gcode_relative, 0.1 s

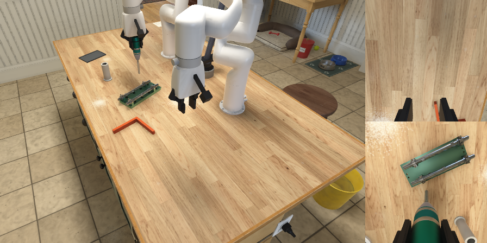R 381 -58 252, 0 0 -100, 100 -5 0, 37. L 423 501 269, 0 0 -100, 100 7 0, 34. Camera 769 1074 771, -38 -65 -66, -87 50 0

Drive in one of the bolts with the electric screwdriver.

T1 G91 G1 X-2.1 Y3.0 Z-6.3 A-0.1 B-0.1 C0.2 S0.0
